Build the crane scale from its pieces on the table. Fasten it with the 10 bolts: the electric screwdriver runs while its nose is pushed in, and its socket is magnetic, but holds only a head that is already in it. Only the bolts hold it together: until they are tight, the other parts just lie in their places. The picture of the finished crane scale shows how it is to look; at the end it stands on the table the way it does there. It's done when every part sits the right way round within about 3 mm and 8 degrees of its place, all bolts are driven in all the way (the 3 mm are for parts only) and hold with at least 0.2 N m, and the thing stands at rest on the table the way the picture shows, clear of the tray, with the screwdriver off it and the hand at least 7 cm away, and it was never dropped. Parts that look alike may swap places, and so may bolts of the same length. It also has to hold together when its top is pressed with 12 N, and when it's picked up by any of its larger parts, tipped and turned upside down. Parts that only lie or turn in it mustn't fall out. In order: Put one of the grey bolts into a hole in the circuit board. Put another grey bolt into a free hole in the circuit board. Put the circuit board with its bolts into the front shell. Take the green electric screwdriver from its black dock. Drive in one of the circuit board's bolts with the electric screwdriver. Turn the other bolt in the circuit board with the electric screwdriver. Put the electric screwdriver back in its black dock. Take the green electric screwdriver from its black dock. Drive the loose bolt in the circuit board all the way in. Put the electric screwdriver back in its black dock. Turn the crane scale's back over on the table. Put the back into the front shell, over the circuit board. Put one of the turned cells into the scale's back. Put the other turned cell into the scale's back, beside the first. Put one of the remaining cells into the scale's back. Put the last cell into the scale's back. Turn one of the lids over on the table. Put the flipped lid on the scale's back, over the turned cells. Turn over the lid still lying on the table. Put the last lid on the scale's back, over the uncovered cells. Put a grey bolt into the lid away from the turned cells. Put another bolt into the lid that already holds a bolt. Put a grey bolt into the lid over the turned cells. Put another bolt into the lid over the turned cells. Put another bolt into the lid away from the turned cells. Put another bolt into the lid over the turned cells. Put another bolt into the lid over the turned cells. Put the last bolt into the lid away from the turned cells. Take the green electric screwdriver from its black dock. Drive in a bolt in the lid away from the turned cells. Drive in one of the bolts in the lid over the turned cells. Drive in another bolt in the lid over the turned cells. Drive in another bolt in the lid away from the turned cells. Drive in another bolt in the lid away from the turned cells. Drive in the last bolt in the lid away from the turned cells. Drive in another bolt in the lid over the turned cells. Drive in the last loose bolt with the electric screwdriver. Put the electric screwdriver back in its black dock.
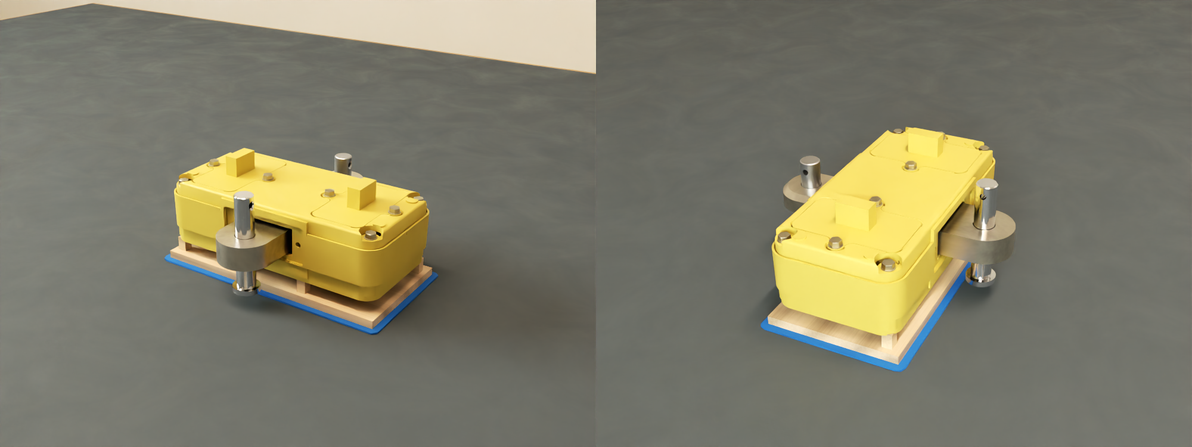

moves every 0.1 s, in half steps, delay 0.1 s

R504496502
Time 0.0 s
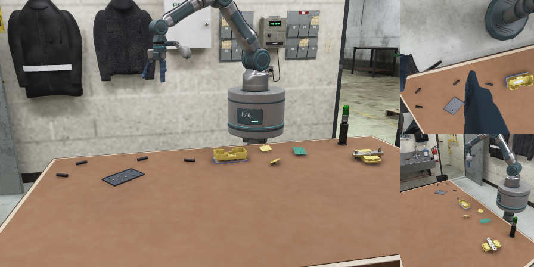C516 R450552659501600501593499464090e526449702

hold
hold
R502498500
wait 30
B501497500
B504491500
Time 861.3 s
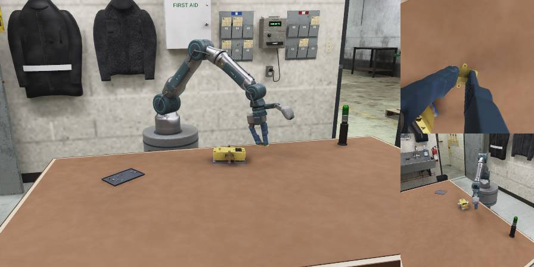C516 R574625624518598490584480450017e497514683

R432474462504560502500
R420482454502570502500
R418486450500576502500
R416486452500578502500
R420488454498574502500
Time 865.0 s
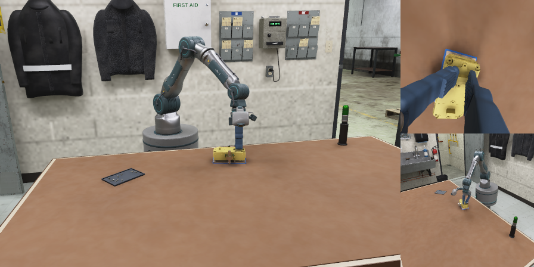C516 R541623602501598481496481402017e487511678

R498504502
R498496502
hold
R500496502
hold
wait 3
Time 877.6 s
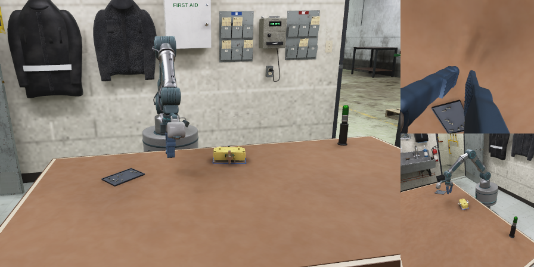C516 R463622577497600494527495404017e455510665

R405504475504490500500
R407502475504490500500
R405502471504488500500
R404504467502488500500
R402506465502490500500
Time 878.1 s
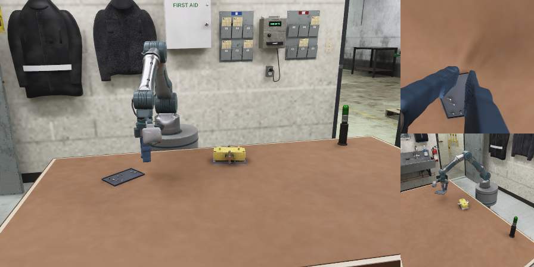C516 R438624569498600498536499407017e444515657

R401502471502490498500
R403500475502488498500
R413500476502490498500
R429504476502492498500
R451502481500494500500
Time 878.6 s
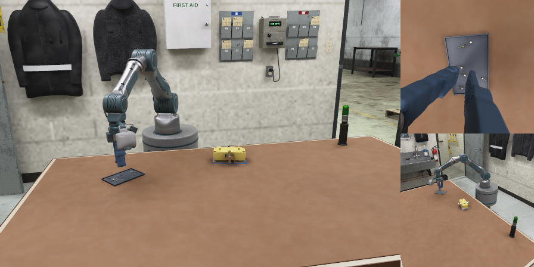C516 R414625561501600500545500411017e432525650

R468500490500496500500
R486498497
R494498500
hold
hold
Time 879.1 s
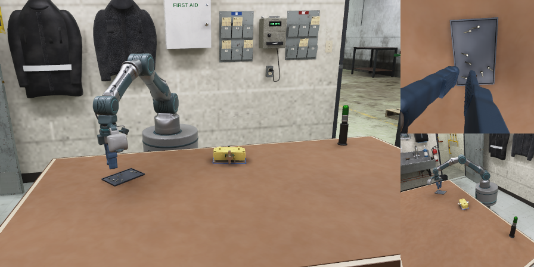C516 R408626559501600501547500412017e428529647

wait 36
R500498502500500500495
R504502508
R509506518500500500483
R516514533
R524524543500500502500
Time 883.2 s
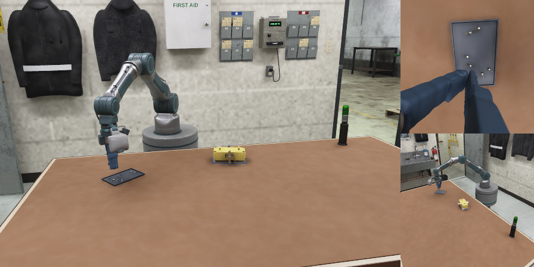C516 R409627560501600501547500412000e428528647

R524532541
R518534531
R511528517
R506516508
R502506500
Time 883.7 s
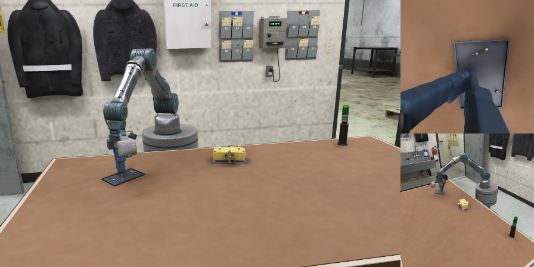C516 R414635568500600501547501412000e431524650

R502500496
R507498490
R511498487
R509496486
R504492492
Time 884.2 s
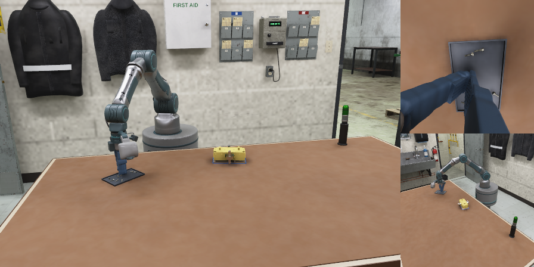C516 R415636566500600501547501412000e431526649

R500488498
R500482500
R498482502
R498486504
R498492504
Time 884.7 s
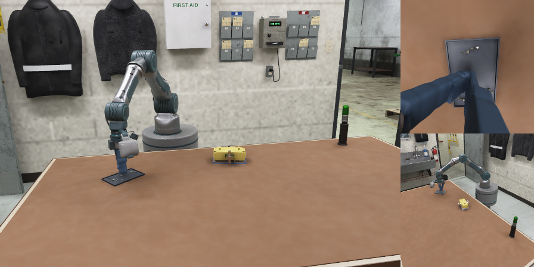C516 R416633565500600501547501412000e432525649

hold
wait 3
R500496502
R500492502500496500500
R502486502500490500500
R502482502498474500500
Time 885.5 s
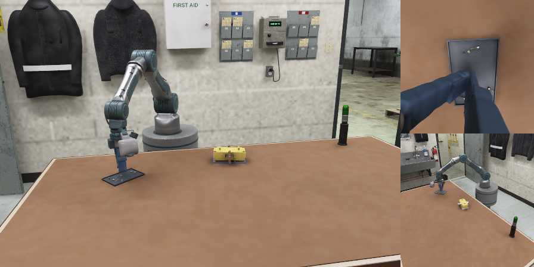C516 R416632565500600501548501412000e432525649

R502480506498456500514
R504484508500438500507
R506490508500424500500
R506494508500416500500
R506494508500414500505
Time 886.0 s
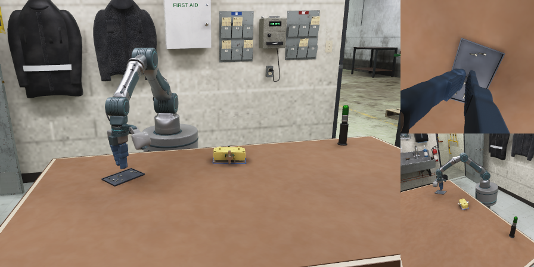C516 R417629566500600500581500442004e432523651

R506494508502414500500
R506494508502414500500
R504494508500414500500
R504494508500414500508
R506496508500414500500
